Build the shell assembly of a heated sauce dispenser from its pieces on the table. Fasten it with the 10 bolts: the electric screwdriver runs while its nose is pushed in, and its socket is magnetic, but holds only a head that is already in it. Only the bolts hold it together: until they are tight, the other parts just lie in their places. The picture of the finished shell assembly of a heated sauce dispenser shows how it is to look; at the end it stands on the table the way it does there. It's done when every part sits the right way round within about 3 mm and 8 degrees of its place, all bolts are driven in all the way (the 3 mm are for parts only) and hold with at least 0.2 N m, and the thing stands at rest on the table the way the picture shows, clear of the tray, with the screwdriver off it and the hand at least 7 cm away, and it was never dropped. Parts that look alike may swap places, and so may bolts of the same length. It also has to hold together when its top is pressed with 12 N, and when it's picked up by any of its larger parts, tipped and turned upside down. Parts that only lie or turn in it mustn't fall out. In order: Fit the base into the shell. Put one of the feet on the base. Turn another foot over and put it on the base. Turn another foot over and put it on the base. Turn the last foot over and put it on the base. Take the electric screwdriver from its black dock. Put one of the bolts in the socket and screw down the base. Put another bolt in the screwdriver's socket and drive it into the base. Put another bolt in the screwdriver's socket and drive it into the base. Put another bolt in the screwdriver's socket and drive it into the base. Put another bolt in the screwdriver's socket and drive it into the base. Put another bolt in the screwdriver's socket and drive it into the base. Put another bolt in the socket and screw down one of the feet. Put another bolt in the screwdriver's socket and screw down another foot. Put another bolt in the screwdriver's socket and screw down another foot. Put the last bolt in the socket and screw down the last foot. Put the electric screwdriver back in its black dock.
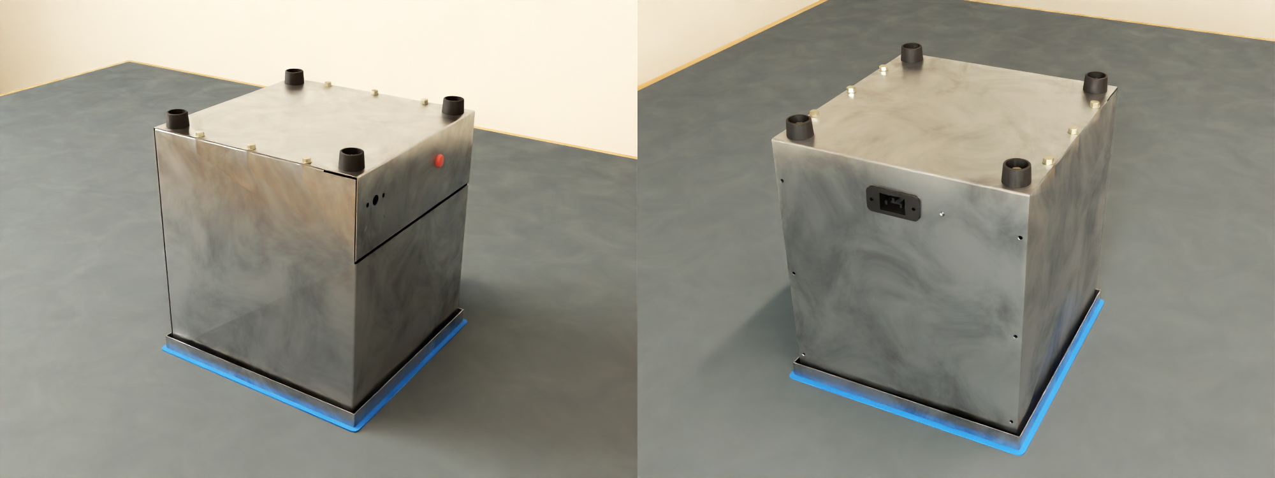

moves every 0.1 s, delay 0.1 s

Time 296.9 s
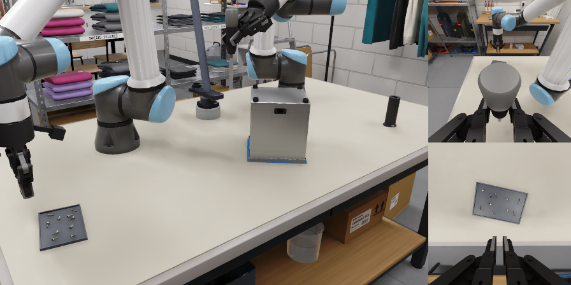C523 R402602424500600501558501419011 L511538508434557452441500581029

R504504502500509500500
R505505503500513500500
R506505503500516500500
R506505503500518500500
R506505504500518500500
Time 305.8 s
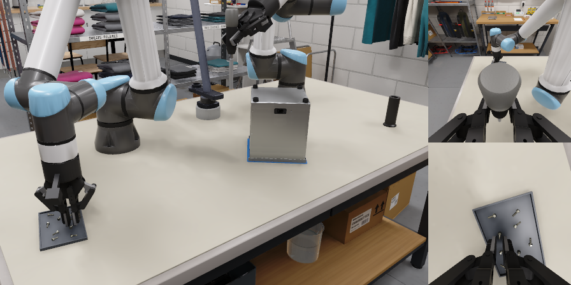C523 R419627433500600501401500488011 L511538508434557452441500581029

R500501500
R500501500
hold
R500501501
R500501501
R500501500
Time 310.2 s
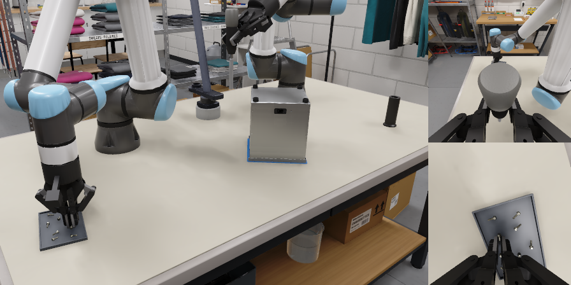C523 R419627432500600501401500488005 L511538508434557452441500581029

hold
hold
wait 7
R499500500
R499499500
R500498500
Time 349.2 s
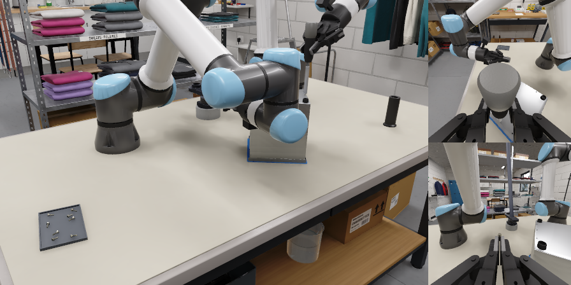C523 R513577506463506593593500537002 L570549534434557451441501581029

hold
L499501500
L501502501
L501504501
hold
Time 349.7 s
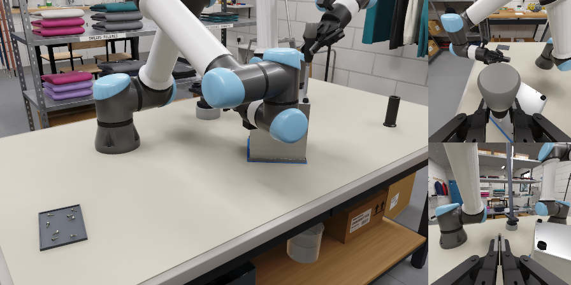C523 R513577506463506593593500537002 L570549534434557451441500581029

L500504501
L500504501
hold
hold
L500503500
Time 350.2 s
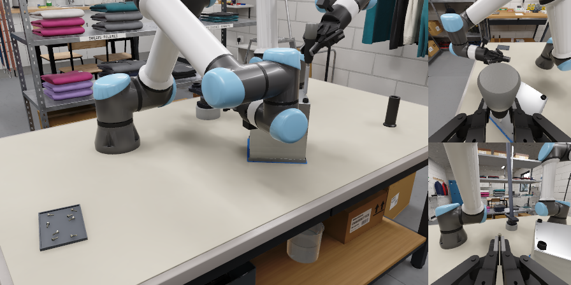C523 R513577506463506593593500537002 L570550534434557451441501581029

L500504500
hold
hold
hold
hold
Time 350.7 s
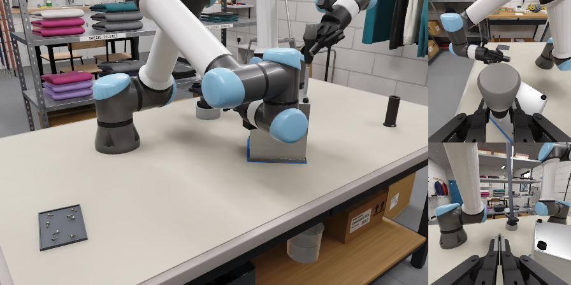C523 R513577506463506593593500537002 L570550534434557451441501581029

hold
hold
L500503500
hold
hold
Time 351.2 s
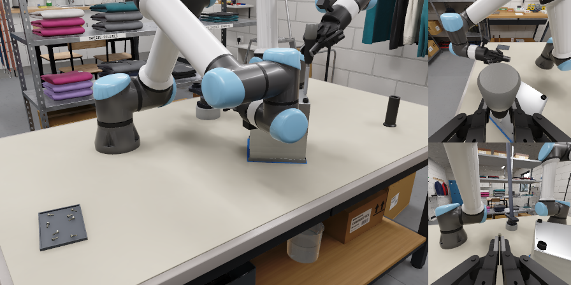C523 R513577506463506593593500537002 L570550534434557451441500581029

hold
hold
L500503500
hold
hold
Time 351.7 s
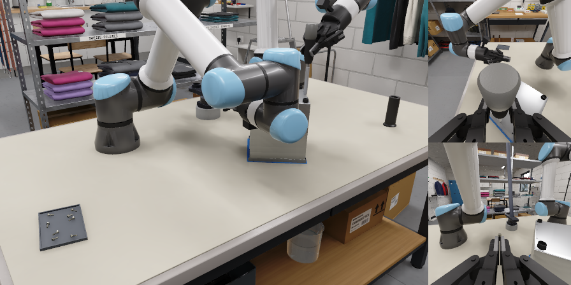C523 R513577506463506593593500537002 L570550534434557451441500581029

hold
hold
L500504500
hold
L500504500
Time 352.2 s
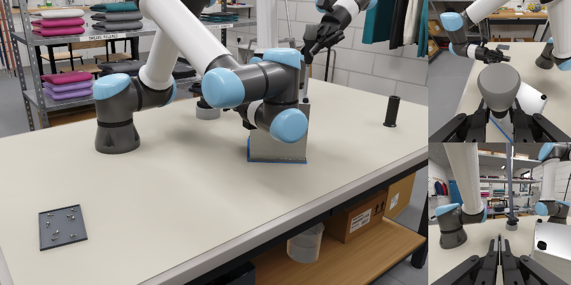C523 R513577506463506593593500537002 L570550534434557451441500581029

hold
hold
hold
hold
hold
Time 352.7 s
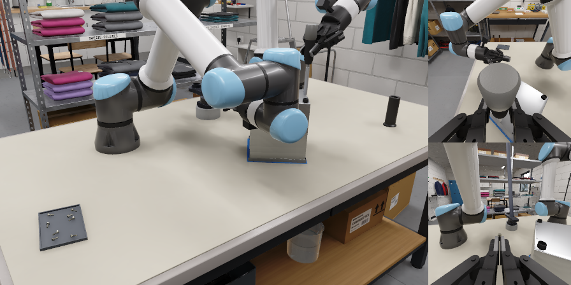C523 R513577506463506593593500537002 L570550534434557451441500581029

hold
hold
hold
L500504500
hold
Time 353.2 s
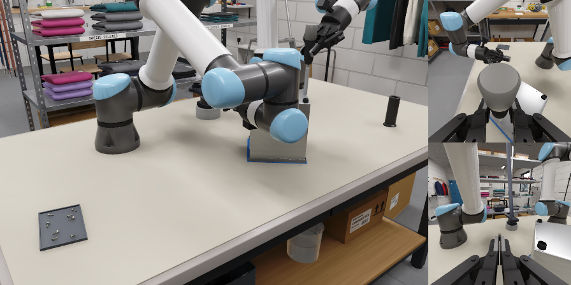C523 R513577506463506593593500537002 L570550534434557451441500581029

hold
hold
hold
hold
L501503501
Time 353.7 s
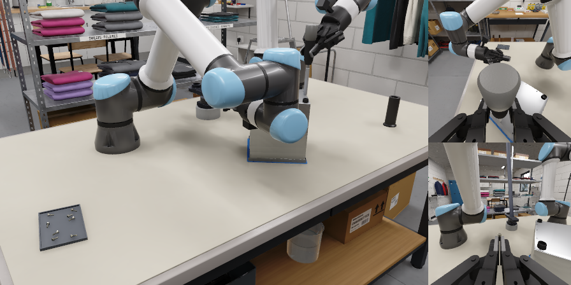C523 R513577506463506593593500537002 L570551534434557451441500581029

hold
hold
hold
hold
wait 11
L500500500
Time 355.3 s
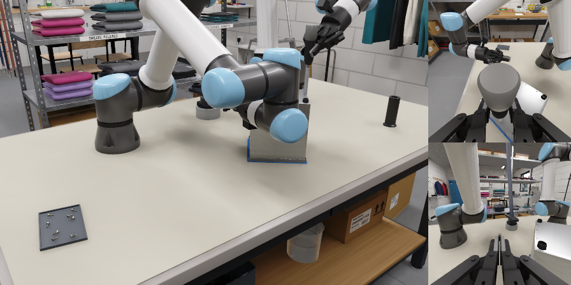C523 R513577506463506593593500537002 L570551534433556451441500581029

L499491499
L493482495
L478477487
L464480480
L457487478
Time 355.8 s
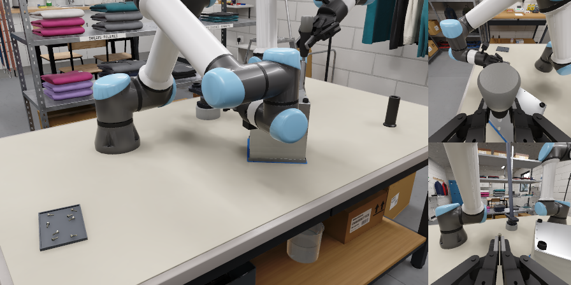C523 R513577506463506593593500537002 L563543530434558452441500581029

L454490479
L453492480
L453493480
L452495480
L454495480
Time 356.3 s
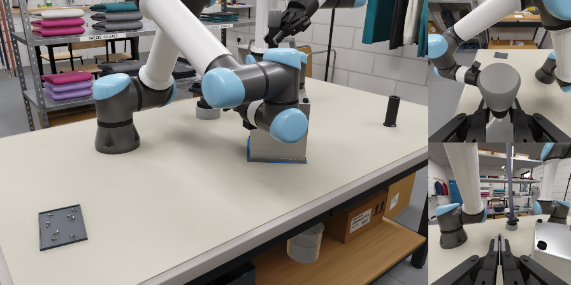C523 R513577506463506593593500537002 L538539519434558452441500581029

L454494480
L457493480
L463495482
L470499485
L480503491
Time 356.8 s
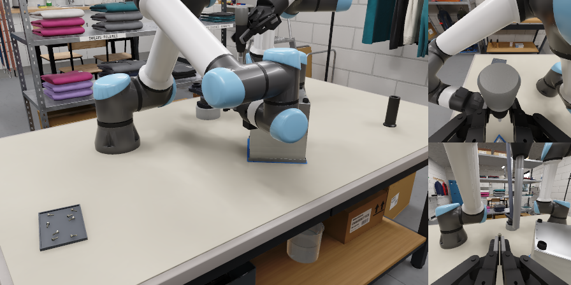C523 R513577506463506593593500537002 L516537509434558452441500581029

L490506496
L496505499
L499503500
L500501501
L500502501
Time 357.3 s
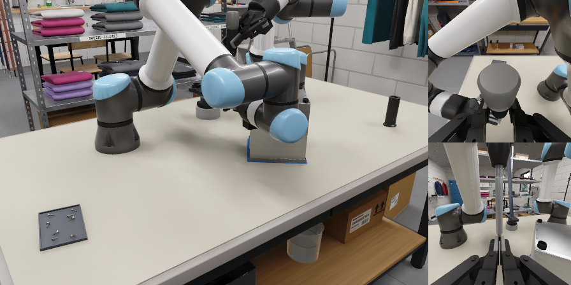C523 R513577506463506593593500537002 L511539507434557452441500581029

L500502500
hold
R500499500 L501501500
hold
hold
hold
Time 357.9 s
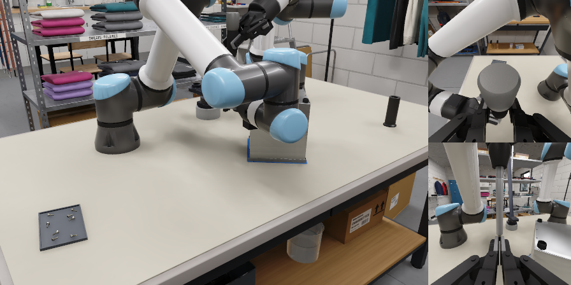C523 R513577506463506593593500537002 L512540508434557451441500581029

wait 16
L499502500
L499504500
L499505501
L499505501
hold
L499505500
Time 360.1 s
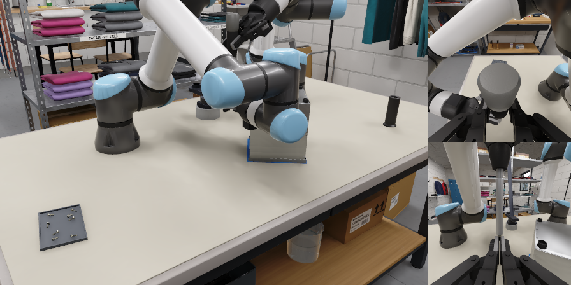C523 R513578506463506593593500537002 L512541508434557451441501581029

hold
hold
L500500500
L500499500
L500499499
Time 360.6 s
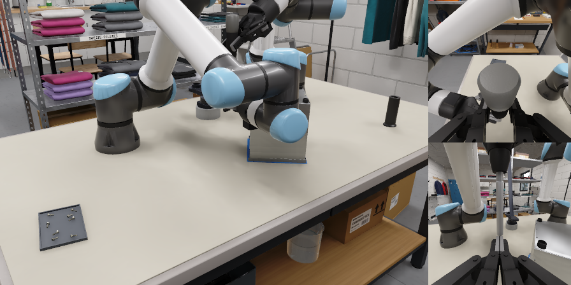C523 R513578505464506593593500537000 L511541508434557452441500581029

hold
hold
hold
hold
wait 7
R500499501500500500514
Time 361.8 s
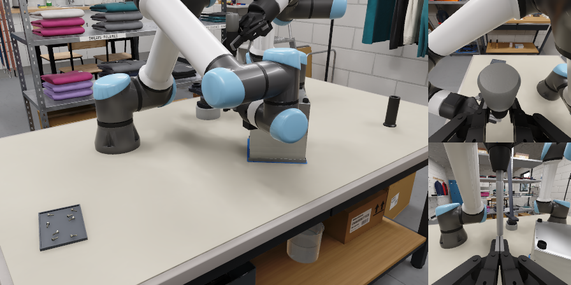C523 R513577505463506593593500537000 L511541508434558452441499581029

R500499501500500500504 L500500499
L499498499
L500498500
hold
hold
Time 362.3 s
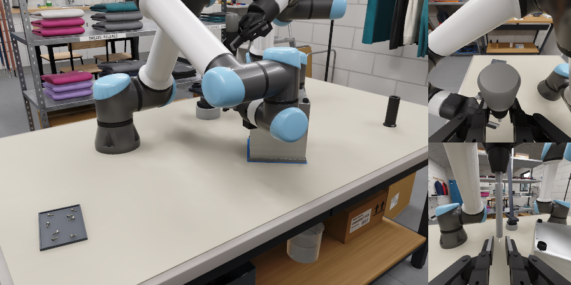C523 R513577506463506593593500537020 L511541508434557452441500581029

R500502494500501500500 L501495502
R499504484499501500500 L504487507
R492509475497502501500 L510485518
R479513470493504502500 L519493533
R468516468489507502500 L525502543
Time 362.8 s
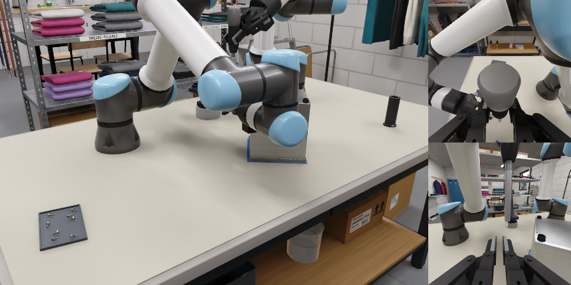C523 R512579500465508593594502535010 L513537511434557451441500581029

R463514467486508502500 L526506546
R463513469484508503500 L524509542
R463513470483509503500 L520511536
R464513472483509503500 L515513527
R466512475483509503500 L510513516
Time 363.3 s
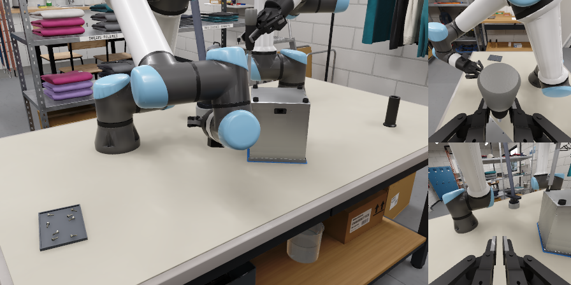C523 R493587483478529593597513518010 L527540533434556451441501580029

R468512476483509503500 L505511507
R468512475483508503500 L502507502
R468512476483508503500
R469510477483509503500
R470510479483509503500
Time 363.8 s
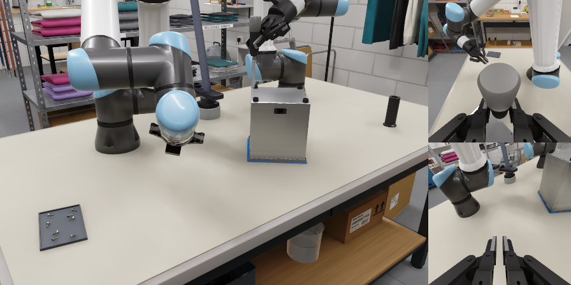C523 R475594470491554583598522496010 L529545538434557452441500581029

R472511479483509504500
R471511479483509504500
R470511478483509503500
R470511478483508503500 L500499500
R469511477483508504500
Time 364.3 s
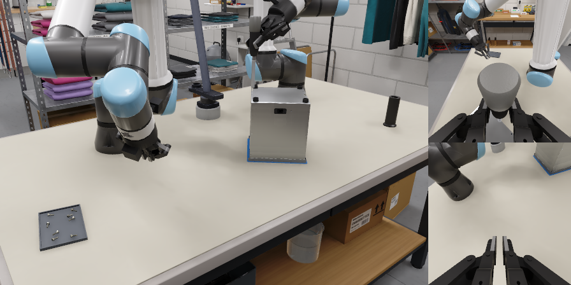C523 R458600458500576565593523472010 L529545538434557452441500581029

R468511475483509504500
R469511474483509503500
R468512474483509503500
R468512474483509504500
R465513472483509504500
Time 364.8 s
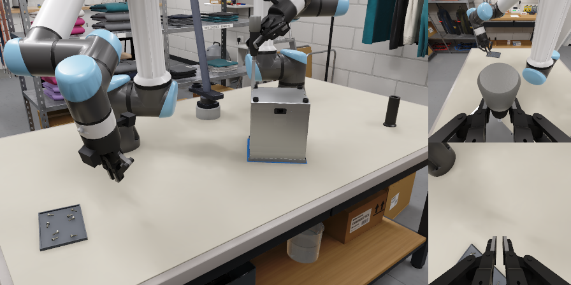C523 R441606445504592539585517451010 L529545538434557452441500581029

R463514471483508504500
R461515470484508503500
R461515470485508503500
R463516471487507503500
R469518475490505502500
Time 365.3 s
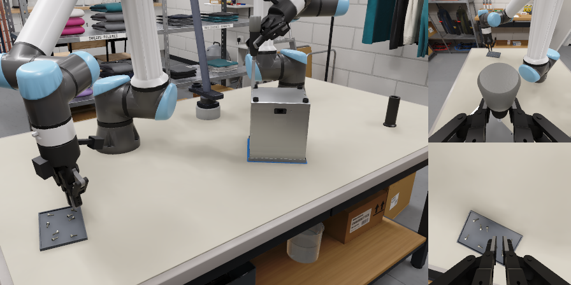C523 R421614430502599512575506434010 L529545538434557452441500581029

R479518482493503502500
R489517491
R497513497
hold
R501502500
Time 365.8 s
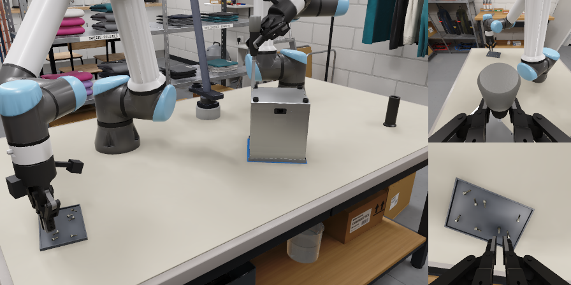C523 R410623422500600502571501429010 L529545538434557452441500581029

hold
hold
hold
hold
hold
hold
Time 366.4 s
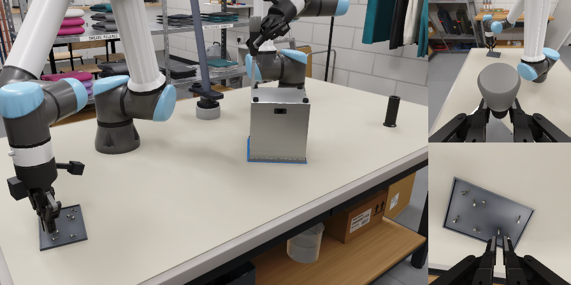C523 R410623422500600501571501430010 L529545538434557452441500581029

hold
hold
hold
hold
hold
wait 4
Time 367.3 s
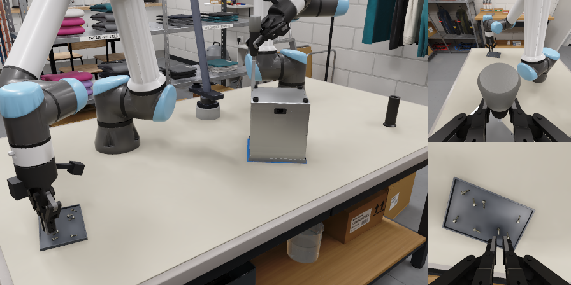C523 R410623422500600501571501430010 L529545538434557452441500581029

hold
hold
hold
hold
hold
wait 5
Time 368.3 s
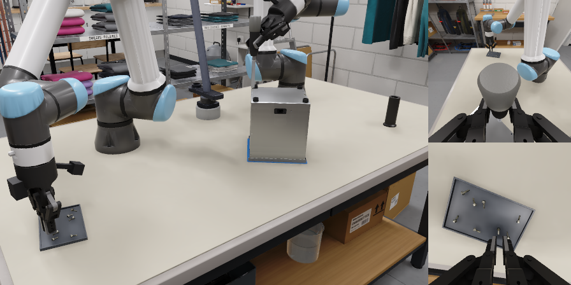C523 R410623422500600501571501430010 L529545538434557452441500581029

hold
hold
hold
hold
hold
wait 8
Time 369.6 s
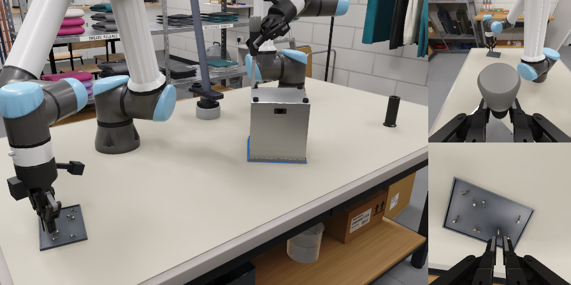C523 R410623422500600501571501430010 L529545538434557452441500581029

hold
hold
hold
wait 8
R500501500
R500504500 L500501501
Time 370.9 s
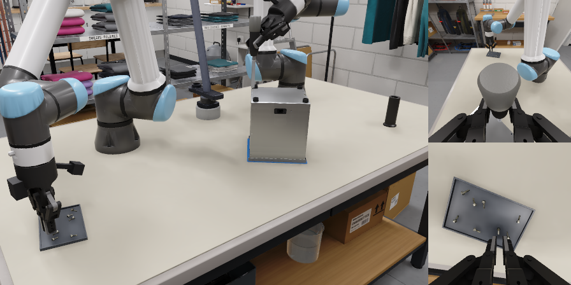C523 R410623422500600501571501430010 L529545538434557452441500581029

R500506501 L501502501
R500506501 L501503500
R500505501500500500503 L500503500
R500504501500500500503 L499502500
R500503501500500500493 L500501500
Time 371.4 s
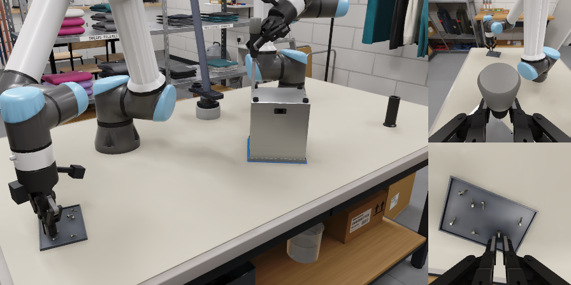C523 R410626422500600501571501430014 L530546538434557452441500581029

L501501500
R501501501 L501501500
R501501502 L500501500
R501501502 L500501500
L500501500
